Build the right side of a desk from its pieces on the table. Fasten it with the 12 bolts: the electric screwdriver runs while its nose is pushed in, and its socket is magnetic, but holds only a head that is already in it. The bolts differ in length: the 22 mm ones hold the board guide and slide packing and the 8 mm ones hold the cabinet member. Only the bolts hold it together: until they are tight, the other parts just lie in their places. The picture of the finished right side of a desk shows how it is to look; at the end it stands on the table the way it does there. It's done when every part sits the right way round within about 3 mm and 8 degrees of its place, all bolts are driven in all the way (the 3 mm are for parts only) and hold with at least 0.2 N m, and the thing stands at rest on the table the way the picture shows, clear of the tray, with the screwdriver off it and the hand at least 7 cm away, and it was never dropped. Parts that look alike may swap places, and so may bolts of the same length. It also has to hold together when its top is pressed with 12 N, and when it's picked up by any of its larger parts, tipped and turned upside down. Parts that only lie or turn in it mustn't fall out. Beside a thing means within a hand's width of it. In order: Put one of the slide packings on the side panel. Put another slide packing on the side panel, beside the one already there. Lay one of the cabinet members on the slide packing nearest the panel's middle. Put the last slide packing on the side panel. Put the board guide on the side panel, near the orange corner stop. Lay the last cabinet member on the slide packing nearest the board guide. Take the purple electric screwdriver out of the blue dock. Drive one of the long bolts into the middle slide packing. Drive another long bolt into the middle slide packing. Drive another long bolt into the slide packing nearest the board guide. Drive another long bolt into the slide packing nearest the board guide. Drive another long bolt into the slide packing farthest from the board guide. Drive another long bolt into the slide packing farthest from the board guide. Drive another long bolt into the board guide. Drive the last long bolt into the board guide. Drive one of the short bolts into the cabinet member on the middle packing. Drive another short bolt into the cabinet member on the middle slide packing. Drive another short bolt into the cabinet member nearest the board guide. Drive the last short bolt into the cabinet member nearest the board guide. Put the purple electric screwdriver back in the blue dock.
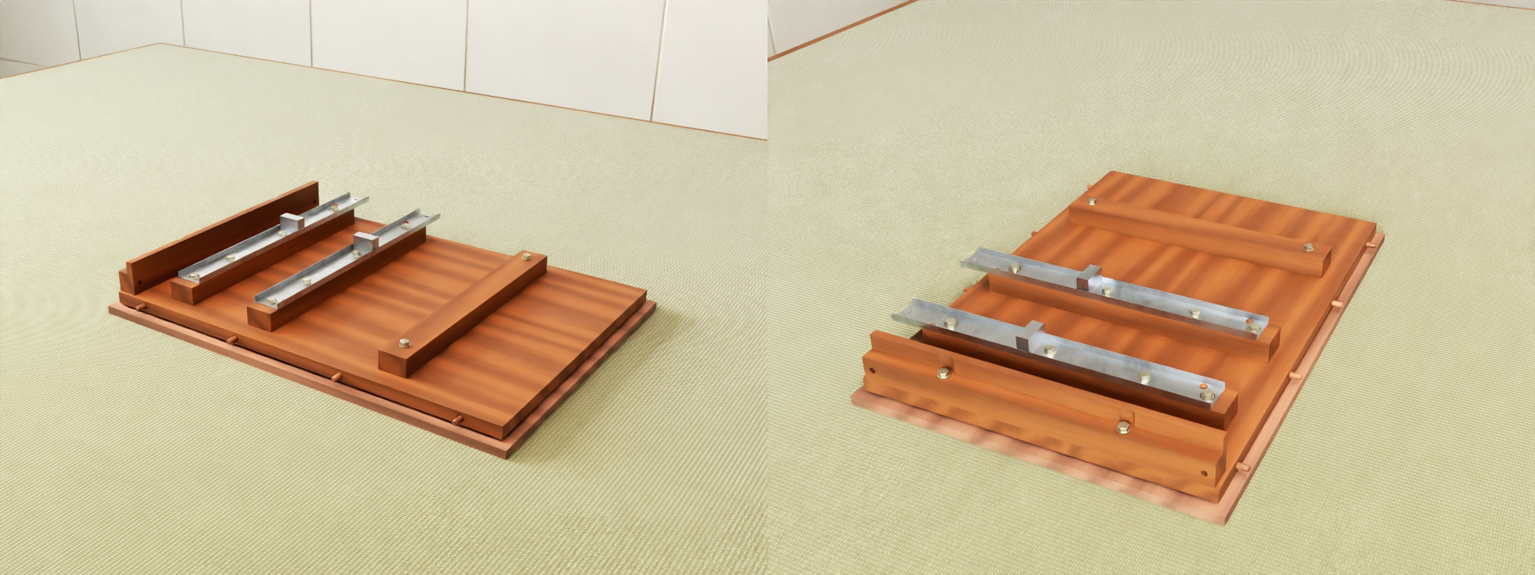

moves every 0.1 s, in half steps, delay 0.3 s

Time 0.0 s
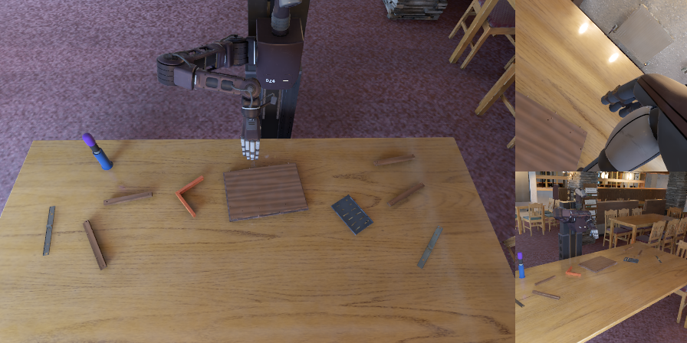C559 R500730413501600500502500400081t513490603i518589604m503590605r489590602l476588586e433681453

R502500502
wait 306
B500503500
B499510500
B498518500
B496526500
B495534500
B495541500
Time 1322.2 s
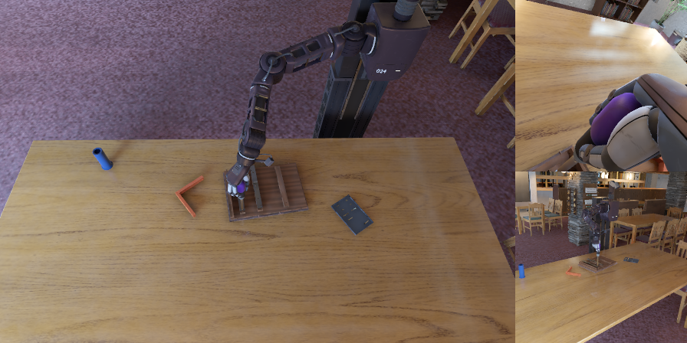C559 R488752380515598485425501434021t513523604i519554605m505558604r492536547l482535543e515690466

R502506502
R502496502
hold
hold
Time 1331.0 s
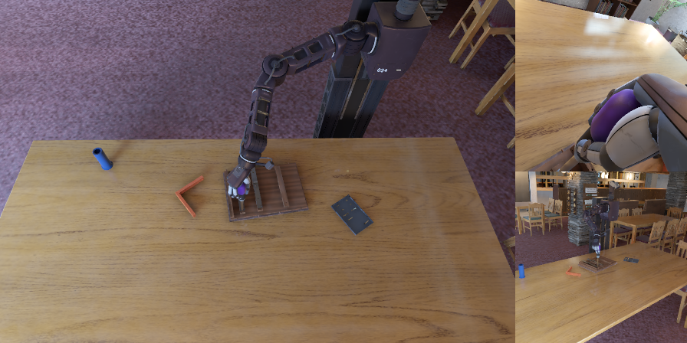C559 R488756380514598483422500437018t518524604i520553604m505557603r492536547l482535543e516692464

hold
hold
hold
R502526502502502500500
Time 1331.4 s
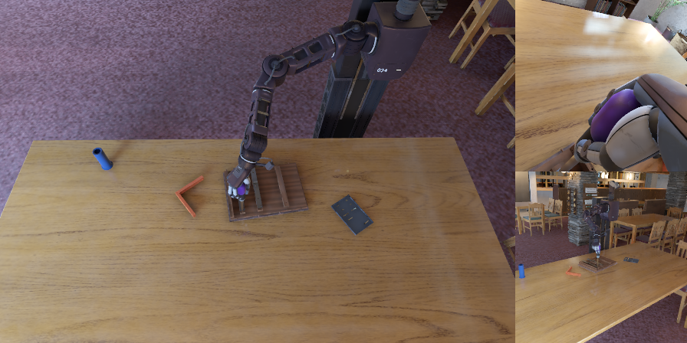C559 R488756380514598483422500438018t518524604i520553604m505557603r492536547l482535543e516692464

hold
hold
R502524500504500500500
hold
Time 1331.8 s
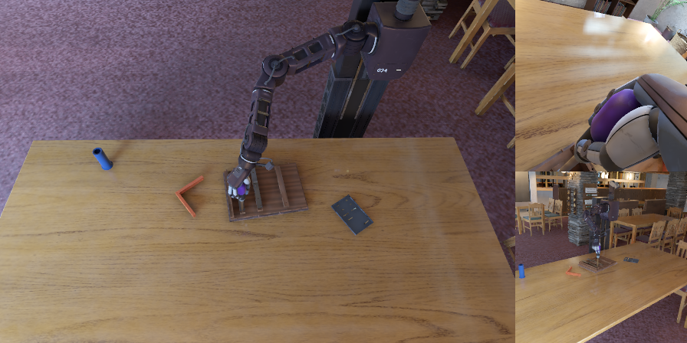C559 R488756380514597482421500439018t518524604i520553604m505557603r492536547l482535543e516692464

R502526500
hold
R502526502504502500500
hold
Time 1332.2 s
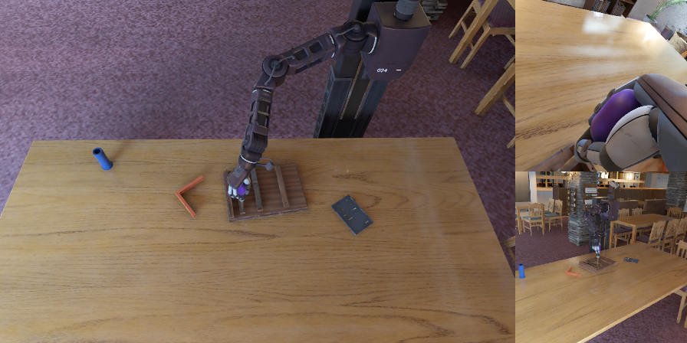C559 R488756380514597482421500439018t518524604i520553604m505557603r492536547l482535543e516692464

hold
hold
hold
hold
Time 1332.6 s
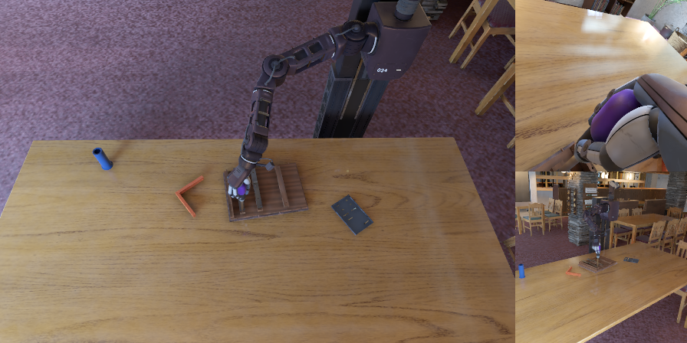C559 R488756380513598482420500439018t518524604i520553604m505557603r492536547l482535543e516692464

hold
hold
R502524500504502500500
hold
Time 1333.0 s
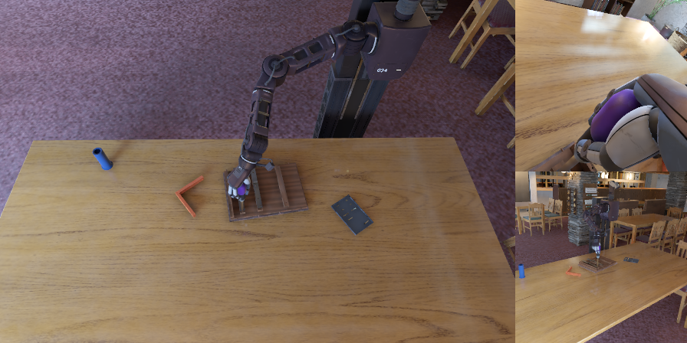C559 R488756380513598482420500439018t518524604i520553604m505557603r492536547l482535543e516692464

hold
hold
R498500498500500500500
R500500498
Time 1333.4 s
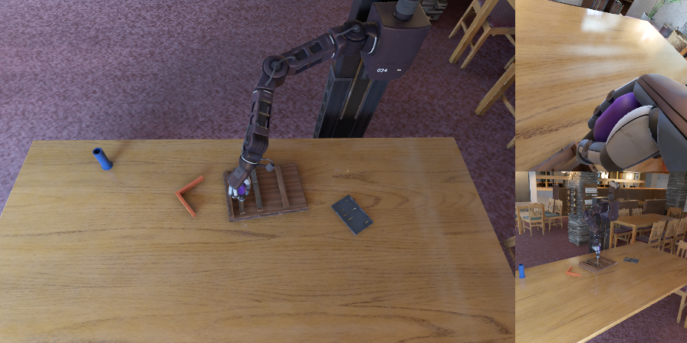C559 R489757379514598482420500440015t516525604i520549603m506557604r491537547l482535543e516692464

hold
hold
Ri499494498
Rt501527488i499495498
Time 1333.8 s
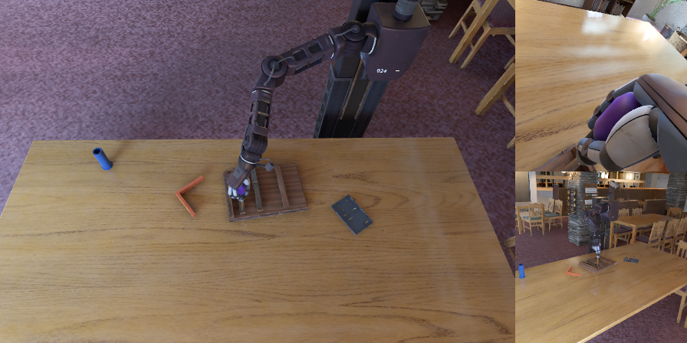C559 R488756379514597482421500439015t517526604i519549603m505556604r491536547l482535543e516692464

hold
hold
hold
R500506502
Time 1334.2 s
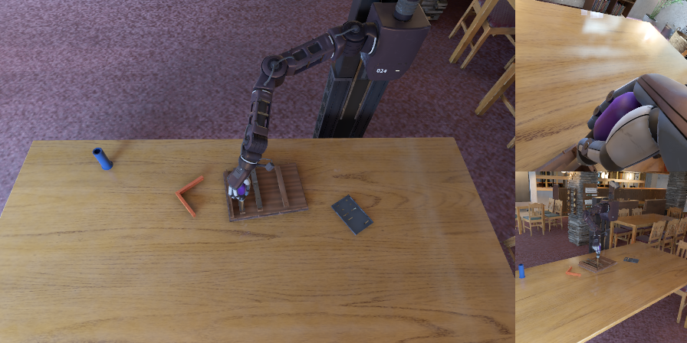C559 R488756379514597482421500439015t517526604i519549603m505556604r491536547l482535543e516692464

Rt499523491i499496498m499488496
R502502502t498520493i499497499m499490497
R500502502t500510497i500499500m500495499
Rt502501499i500501500m500500499
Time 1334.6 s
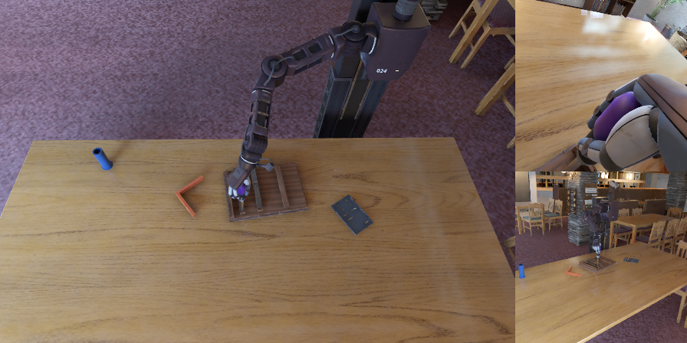C559 R489756379514597482421500439015t516525604i519549603m505557604r491536547l482535543e516692464

Rt500498500i500502500m500502500
Rt500497500i500504500m500504500
Ri500503500m500503500
Ri500501500m500500499
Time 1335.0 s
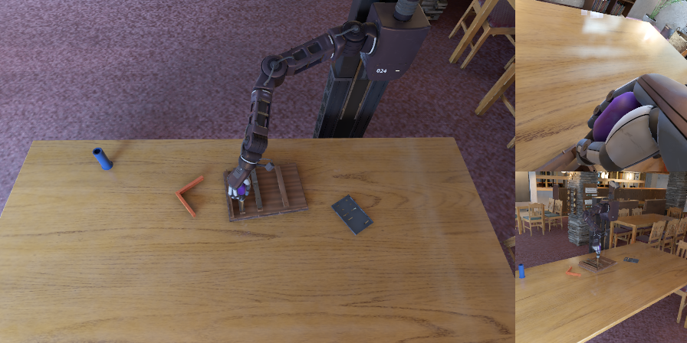C559 R488756379514597482420500439019t518523604i520551604m505558604r491536547l482535543e516692464

Rt497494500i500505501m500501500r500498502l500500502
Rt495493500i500507501m500501501r500498506l500498504
Rt494493500r500498507l501497504
Rt494495501i500504501m500501501l501498504
R502504500502500502500t497499500m500501500r500500505l500500502
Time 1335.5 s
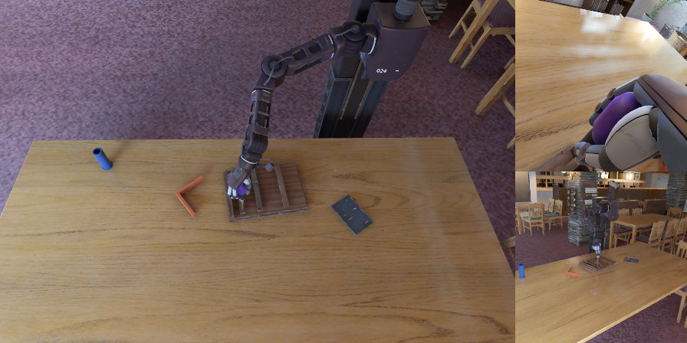C559 R488756379514597482420500440027t517519604i520556604m505561604r492534548l481535544e516692464

R502504502504500504500t500501500i500502500m500501500r500501505l500500502
R502504502506500504500t501503500i500501500r500501505
R502504504508500504500t501502500r500501504
R500504502506500504500t501502500l500500501
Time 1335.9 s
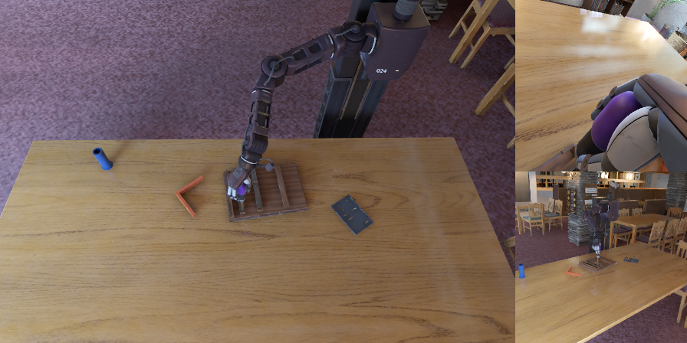C559 R488756379513598483420500440036t511514604i520562605m505562605r492533555l482533548e516692464

hold
Rt501501500r500500499
Ri500499500m500499500r500500496
Rt501504500i500498500
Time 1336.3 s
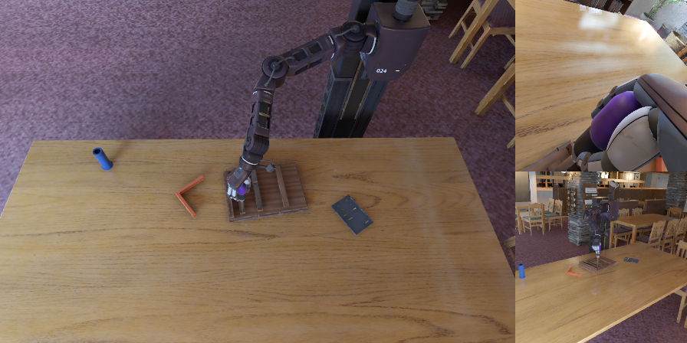C559 R488756379510599487420500440034t512516604i520563605m505562605r492534560l482533550e516692463

Rt501509498i500495499m500496499l501500499
Rt501515497i499493499m500493498r500500497l501500498
Rt501516496i499494498
Rt500512497i500497499m500497499r500500497l501500498
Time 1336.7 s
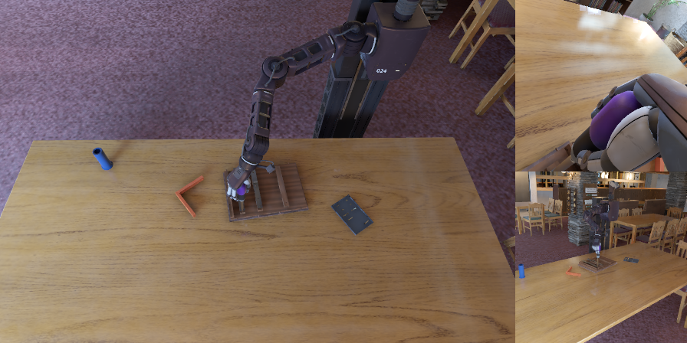C559 R488756379510599487420500440030t513518604i520560605m505561605r492534556l482533550e516692463

Rt501515496i500498499m500497499l501500498
Ri500498500r500500498
Rt501517496i500495500m500494499r500500498l500500498
Rr500500498l500500498
Rr500500498l500500498
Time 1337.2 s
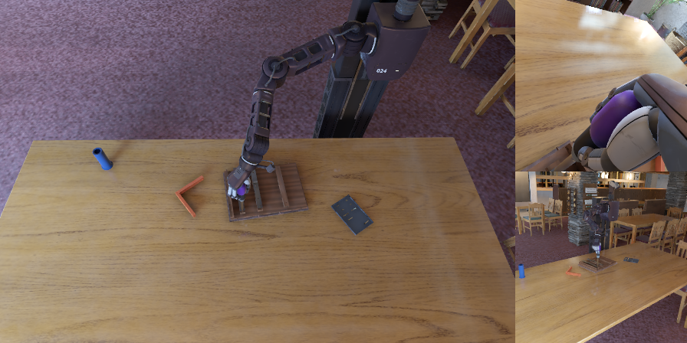C559 R488756379511599487420500440023t514520604i520554605m506557604r492534551l483533545e516692463

Rt501518495r500500498
Ri499497499m499494498r500500498l500501499
Rr500501498
Rl500501499
Rm500494498
Rr500501499l500501499
hold
R502504502
R502504502500496500500r499501499
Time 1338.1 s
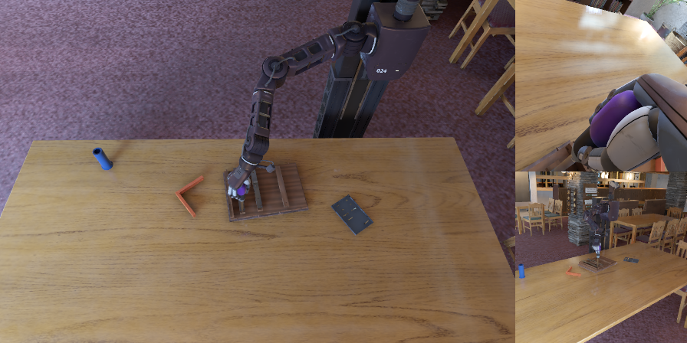C559 R488756379511599487420500440023t514520604i519554605m505557604r492535548l482535543e516692463

R500502502500492500500
R502500502500484502500t500517495
R502498502500480502500
R502496502500476502500
R500492500500480500500
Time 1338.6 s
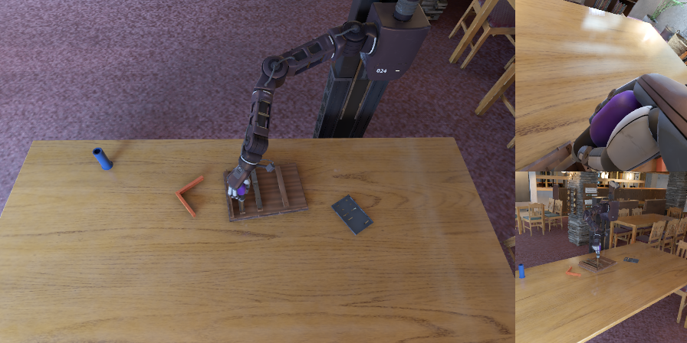C559 R488756379511599487423500436023t514520604i519555605m505557604r491536547l482535543e516692464

R500490500500494500500
R502486500500510500500
R506482500500516502500
R504480504498516502500
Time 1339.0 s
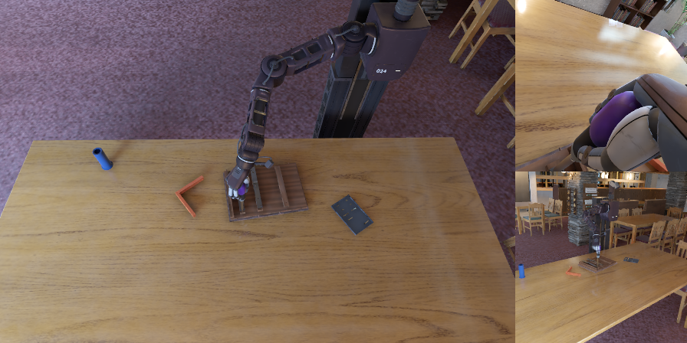C559 R488755379513599489431501427023t514520604i519555605m505557605r491536547l482535543e516692465

R502486506t501519495i499493498m500491497
hold
hold
hold
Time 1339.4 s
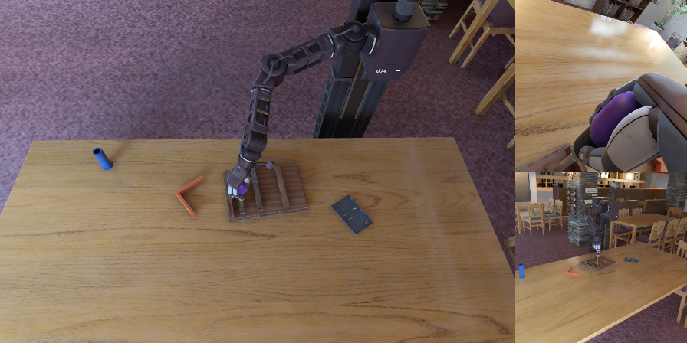C559 R488753380511599488425500434022t513521604i519555605m505557605r491536547l482535543e515691465

hold
hold
R504496502
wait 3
Rt502518495m500490497
